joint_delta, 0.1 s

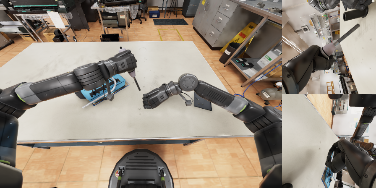R joints 67 45 -66 114 106 -55 -104, 424 -20 820, 44 56 -71, -78 63 1, 0, tips 18 40 106, 19 52 108, 7 45 64, -10 42 57, -22 42 52. L joints 84 47 -73 127 22 -48 -3, 557 63 972, 91 3 -40, -11 98 -18, 0, tips 36 -62 104, 20 -35 71, 5 -34 71, -9 -29 68, -21 -28 66. Torso joints 180. Base. Camera 157 1 1252, 59 1 -81, 1 -100 0

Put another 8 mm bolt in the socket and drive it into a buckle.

R457508525502511541412500t501503498i501497498m500500500r500500500l500500500 L471483491515459503523500t499497498i502490484m499489484r499487482l498488481 B500500500
